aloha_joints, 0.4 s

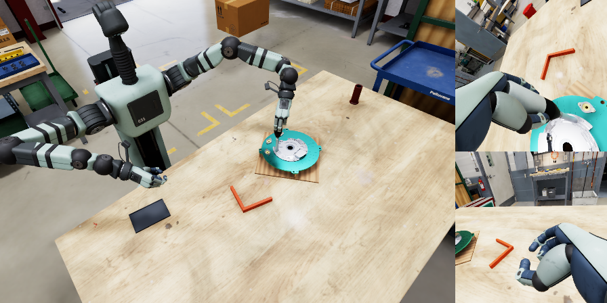R joints 143 69 37 131 15 4 -6, 466 -127 223, 5 83 -55, 100 -6 -1, 8, tips 15 25 90, 15 54 91, 6 36 62, -9 34 55. L joints 133 31 -18 60 -60 -52 -37, 560 365 204, 0 -4 -100, -57 82 -3, 27, tips 13 -19 104, 20 -59 105, 5 -59 105, -9 -36 47. Torso joints 627. Base. Camera 1124 -329 983, -56 41 -72, 65 75 -7
[2.322, 0.548, -0.317, 1.040, -1.049, -0.901, -0.645, 0.34, 0.013, -0.019, 0.104, 0.020, -0.059, 0.105, 0.005, -0.059, 0.105, -0.009, -0.036, 0.047, 2.501, 1.202, 0.651, 2.295, 0.268, 0.078, -0.104, 0.10, 0.015, 0.025, 0.090, 0.015, 0.054, 0.091, 0.006, 0.036, 0.062, -0.009, 0.034, 0.055, 0.627, 0.000, 0.000, 0.000]

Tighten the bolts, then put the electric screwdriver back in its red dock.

[2.325, 0.543, -0.326, 1.052, -1.050, -0.890, -0.650, 0.15, 0.015, -0.048, 0.093, 0.018, -0.045, 0.101, 0.005, -0.045, 0.100, -0.009, -0.036, 0.047, 2.501, 1.203, 0.651, 2.295, 0.268, 0.078, -0.105, 0.10, 0.015, 0.025, 0.090, 0.015, 0.054, 0.092, 0.006, 0.036, 0.062, -0.009, 0.034, 0.055, 0.627, 0.000, 0.000, 0.000]
